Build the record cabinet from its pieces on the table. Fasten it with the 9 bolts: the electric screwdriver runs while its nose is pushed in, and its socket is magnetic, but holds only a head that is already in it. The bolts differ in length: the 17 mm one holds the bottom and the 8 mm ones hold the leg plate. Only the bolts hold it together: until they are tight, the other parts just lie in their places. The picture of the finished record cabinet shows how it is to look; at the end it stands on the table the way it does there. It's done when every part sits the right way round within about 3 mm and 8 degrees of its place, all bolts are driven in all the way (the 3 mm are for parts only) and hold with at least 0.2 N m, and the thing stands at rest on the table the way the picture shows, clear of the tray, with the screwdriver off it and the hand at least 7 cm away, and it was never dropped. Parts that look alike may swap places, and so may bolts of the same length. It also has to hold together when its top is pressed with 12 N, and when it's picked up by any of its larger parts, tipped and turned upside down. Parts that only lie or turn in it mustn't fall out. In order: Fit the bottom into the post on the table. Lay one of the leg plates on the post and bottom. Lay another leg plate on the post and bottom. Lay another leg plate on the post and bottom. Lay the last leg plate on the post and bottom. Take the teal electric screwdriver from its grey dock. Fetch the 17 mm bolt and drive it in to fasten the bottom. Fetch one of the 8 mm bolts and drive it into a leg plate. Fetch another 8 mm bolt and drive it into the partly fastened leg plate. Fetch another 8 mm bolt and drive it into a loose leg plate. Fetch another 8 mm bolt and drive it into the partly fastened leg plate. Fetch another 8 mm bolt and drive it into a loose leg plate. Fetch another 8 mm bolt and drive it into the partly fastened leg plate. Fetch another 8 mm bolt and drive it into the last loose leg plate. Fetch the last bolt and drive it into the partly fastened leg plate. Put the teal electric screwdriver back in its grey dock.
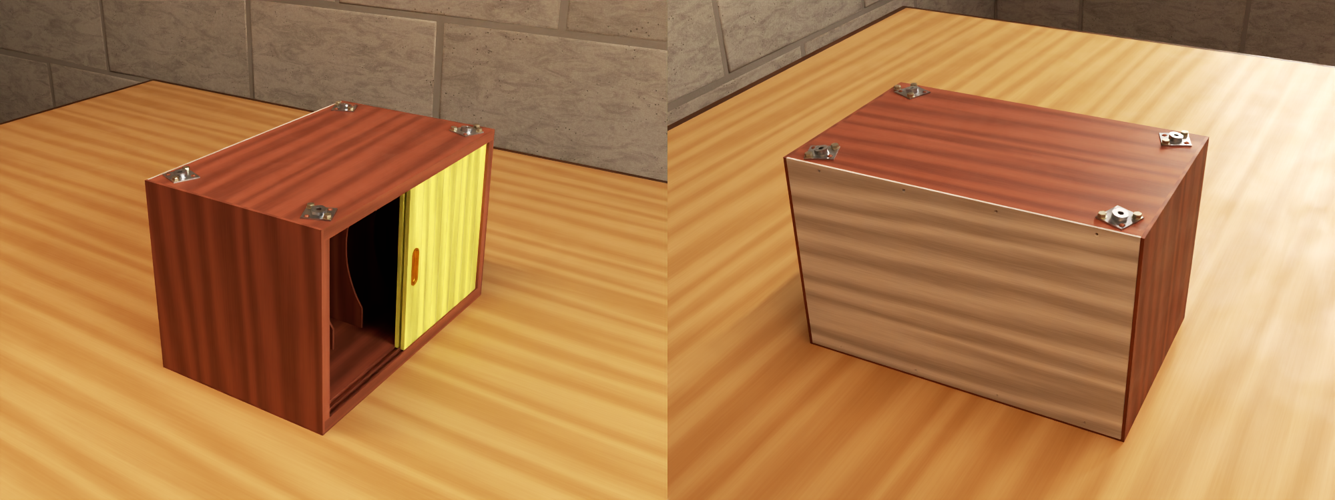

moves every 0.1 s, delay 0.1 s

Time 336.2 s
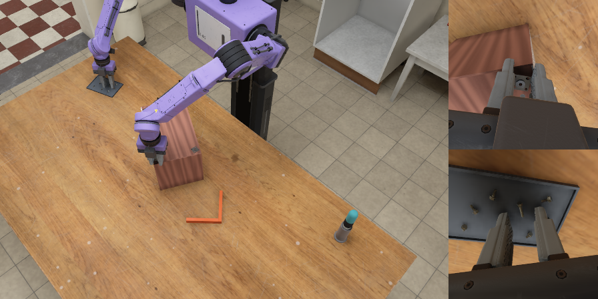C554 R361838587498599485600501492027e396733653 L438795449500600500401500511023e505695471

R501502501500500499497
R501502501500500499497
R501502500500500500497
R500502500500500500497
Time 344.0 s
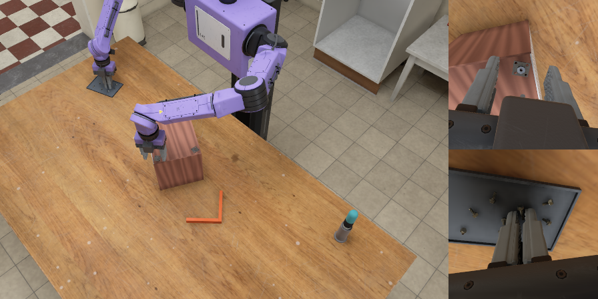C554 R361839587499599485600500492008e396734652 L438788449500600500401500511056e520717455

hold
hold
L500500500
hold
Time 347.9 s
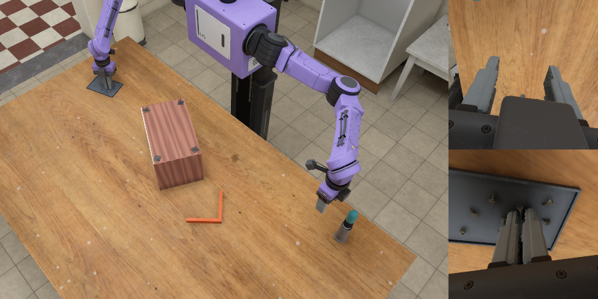C554 R361839587499599485600500492008e395733652 L583779397500600500426500433056e598737479

L559510499500478499500
L547510499500483499500
L533509499499489499500
L519506499499494499500
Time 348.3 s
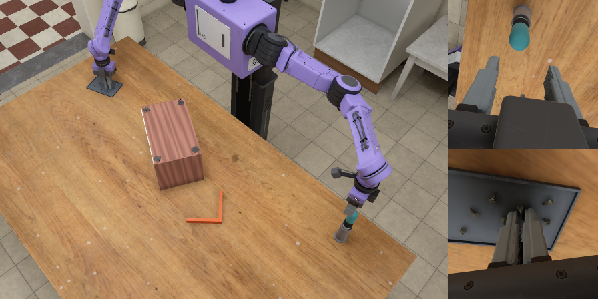C554 R361839587499599485600500492008e395733652 L604782397500600501446500416056e598737480

L509504500
R500500500
L501500500500500500500
L500500500
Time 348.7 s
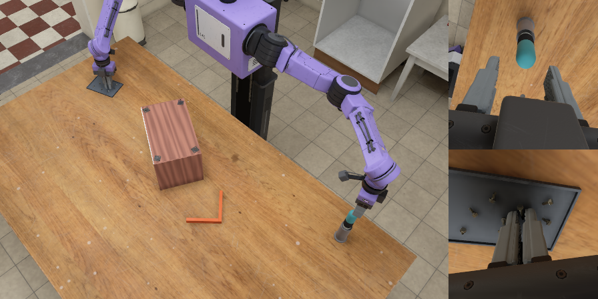C554 R361839587499599485600500492008e395733652 L608784397500600500449500414056e598738480

hold
hold
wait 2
L499501500500500500492
L498505500
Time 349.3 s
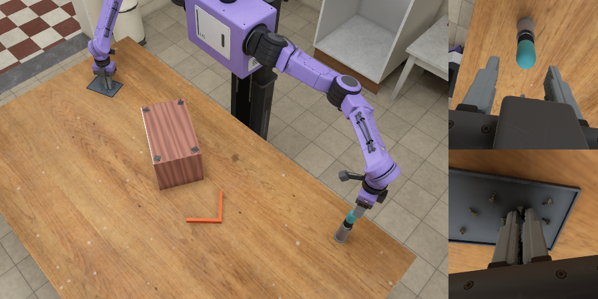C554 R361839587499599485600500492008e395733652 L608784397500600500449500414048e598738480

L497512499
L495521499
L494530499
L495537500
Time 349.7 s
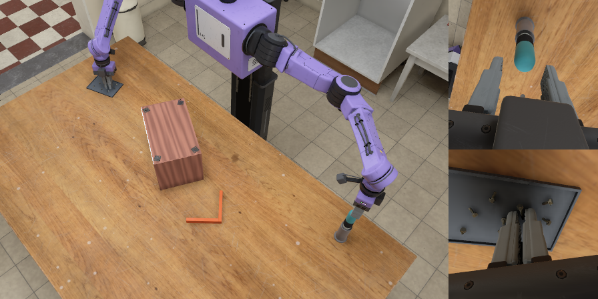C554 R361839587499599485600500492008e395733652 L606789396500600500449500414048e598738480

L497541500
L498542500
L499540499
L499535499
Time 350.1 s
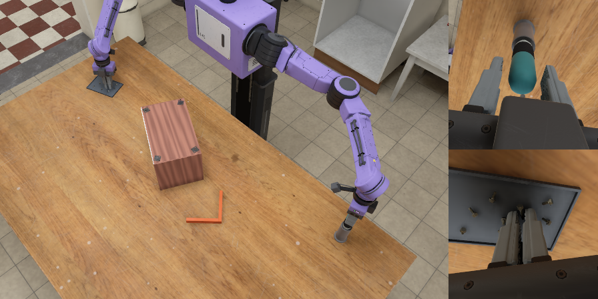C554 R361839587499599485600500492008e395733652 L605801396500600500449500414048e598739480

L500527500
L500518500
L500510500
hold
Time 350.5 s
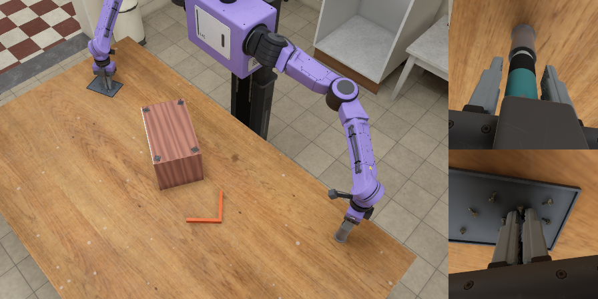C554 R361839587499599485600500492008e395733652 L605811396500600500449500414048e597740478

hold
hold
L500500500500500500460
L500500500500500500460
L500500500500500500461
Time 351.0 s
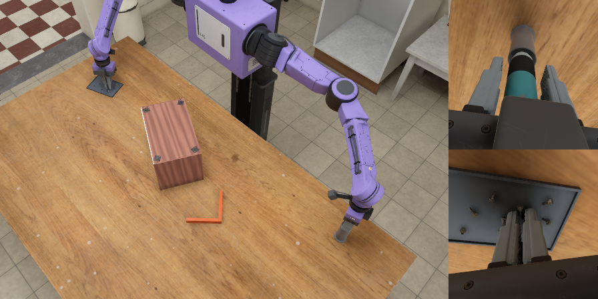C554 R361839587499599485600500492008e395733652 L605811396500600500449500414039e597740478

hold
hold
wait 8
R500500500500500500492
hold
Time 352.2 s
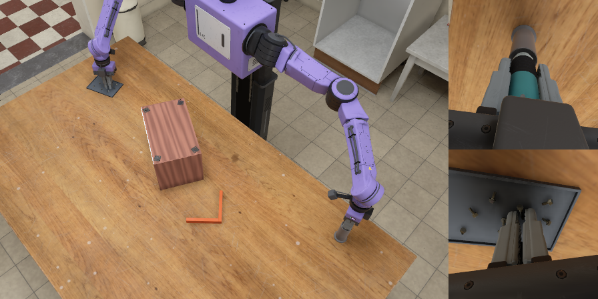C554 R361839587499599485600500492008e395733652 L606811396500600500449501414031e597740478

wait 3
R500498500 L499497500
R500496499 L499492500
R502491497499503498500 L499483500
R504488495497507496500 L500473500
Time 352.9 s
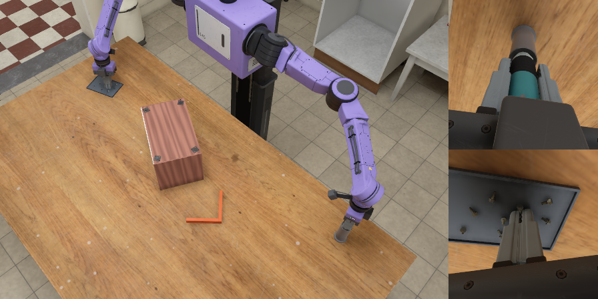C554 R361838587499599485600500492002e396733653 L605810396500600500449500414031e597740479

R507484492495513493500 L500461501
R510481488494518490500 L500453501e503499504
R513478483492525486500 L499447501
R517476479491529483500 L497445501500502500500
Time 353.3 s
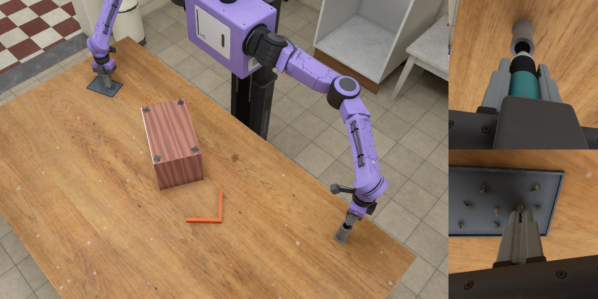C554 R363833584504598480597491478002e397732655 L605798396500600500449500414031e599739480

R521474473490533480500 L491448502500509500500
R525472468490534477500 L483453505500519500500
R527471465491533476500 L470461508500532500500
R528471463492532475500 L457469511501543500500
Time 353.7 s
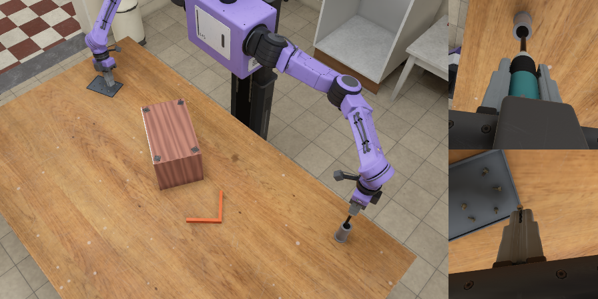C554 R370824575516593466578467447002e399732657 L602781397500600499439499421031e599738481

R529471463494530475500 L446475513501548499500
R530471462495528474500 L439479515501549500500
R531471462496526474500 L435481517501546500500
R531472461497525474500e496499494 L433483519501542500500
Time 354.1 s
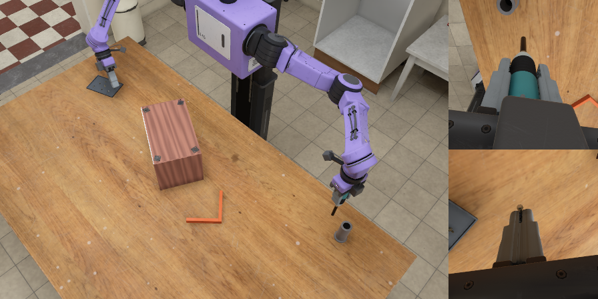C554 R380815563527584453544446428002e398731656 L585773401501600499408500461031e600738482

R531472460498524474500 L433484521501539500500
R531473460498522474500 L433485522501536501500
R530473460499521474500 L433485522501535501500
R530474461500520473500 L433487523501533501500
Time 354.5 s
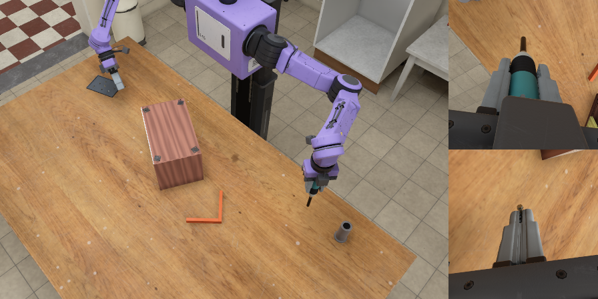C554 R391806550536574443506437423002e396730652 L564768407501600500400501504031e598737480

R530475461500519472500 L433487525500532500500
R531475461501519471500 L433487527500531500500
R531476460501518470500 L434487528500531500500
R530476460502517468500e490501478 L434487529501530500500
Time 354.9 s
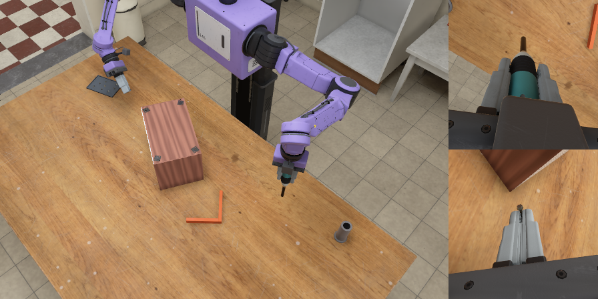C554 R401798537544562435469442425002e392728646 L542764415501600499408501539031e594734475

R530476460503517466500 L435487531501530501500e478489479
R530477461504516465500e490507476 L436487532501529501500
R530478461504515464500 L437487534501529501500
R530481463504513465500 L438488536500529500500
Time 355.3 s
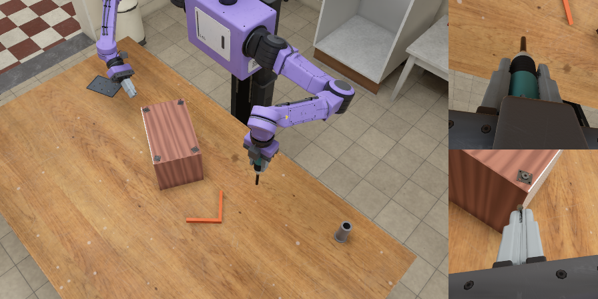C554 R411790524552546428437463432002e389729638 L521760425500600500426500567031e587730467

R527484466504511469500 L439489538500529500500
R524486469503508474500 L440488538500529500500
R521489473503506480500 L441488538501528500500
R517492478502504486500 L442488539501527500500
